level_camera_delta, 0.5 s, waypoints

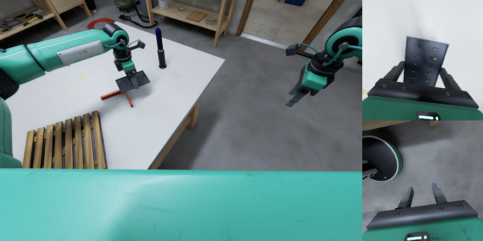R 394 392 334, 1 100 0, 51 0 86, 50. L -240 497 537, 0 100 0, 50 0 -87, 96. Base. Camera 593, 0 86 52, 100 0 0

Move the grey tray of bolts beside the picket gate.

R500500500500500500500 L500497500500500500490 B498504572
